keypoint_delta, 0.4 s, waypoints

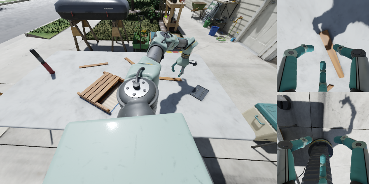R 630 455 -135, 0 100 0, -51 0 -86, 66, tips 0 -41 143, 36 21 143, -35 21 143. L 343 512 642, 1 100 5, -1 5 -100, 58, tips 0 40 146, 31 -18 145, -31 -18 145. Base. Head 85 51. Camera 1346, 0 77 63, 100 0 0

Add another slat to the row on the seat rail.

R500500500498500497502500504t500500500i500500500m500500500 L503536497490496503505504474t500494499i494504496m507504497 B500500500
